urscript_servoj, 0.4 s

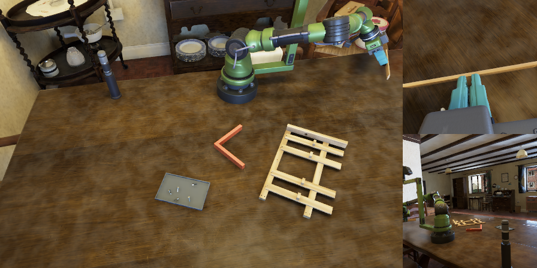R joints -57 70 72 87 -134 80 67, 6 610 834, 31 58 -76, 88 -47 0, 7. Camera 884 -242 1508, -66 6 -74, 14 99 -4
servoj([-0.9872, 1.2165, 1.2481, 1.5147, -2.3371, 1.4048, 1.1690])
rq_move(237)

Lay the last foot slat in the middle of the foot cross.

servoj([-0.7852, 1.1542, 1.3340, 1.6274, -2.1319, 1.5526, 1.1304])
rq_move(255)
